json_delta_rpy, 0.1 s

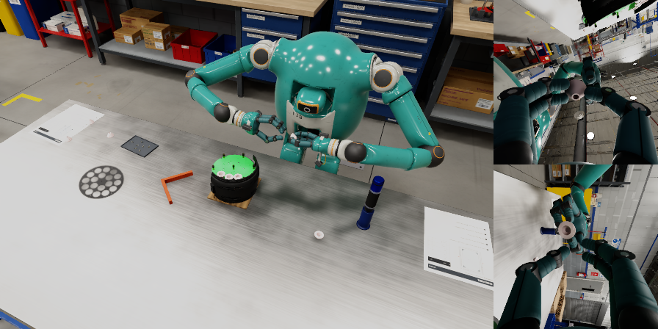R 334 -56 244, 1 99 -11, -9 11 99, 18, tips 0 -18 145, 12 17 147, -12 17 146. L 313 -15 221, -10 -99 -10, 91 -13 38, 20, tips 0 20 130, 12 -16 131, -12 -17 131. Base. Camera 1306 250 1007, -68 -31 -67, -41 91 -1

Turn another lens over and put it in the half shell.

{"right": {"position": {"x": -0.5, "y": 3.9, "z": 0.4}, "rotation": {"roll": 0.1, "pitch": 0.3, "yaw": 0.0}}, "left": {"position": {"x": 4.7, "y": 4.0, "z": 4.4}, "rotation": {"roll": -1.2, "pitch": 0.9, "yaw": 1.5}, "grip": 0.04}}
